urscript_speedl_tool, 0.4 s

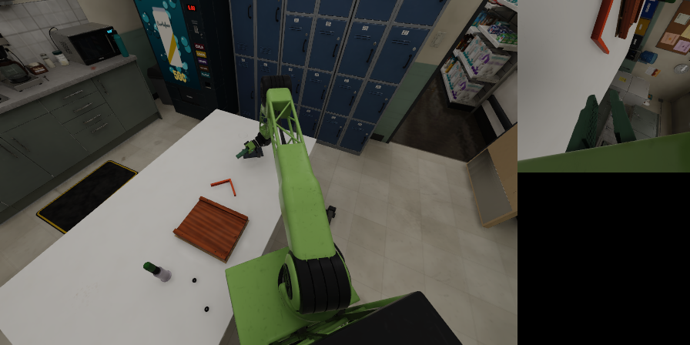R -147 872 861, -81 32 -49, 4 -80 -60, 21. Base. Head -19 50. Camera 964, 0 77 64, 100 0 0

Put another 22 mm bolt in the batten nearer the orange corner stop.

speedl(in_tool([-0.019, -0.130, -0.153, -0.22, 0.43, -1.38]), a=5)
rq_move(203)
set_base([0.000, 0.000, 0.000])
set_head([0.00, 0.00])
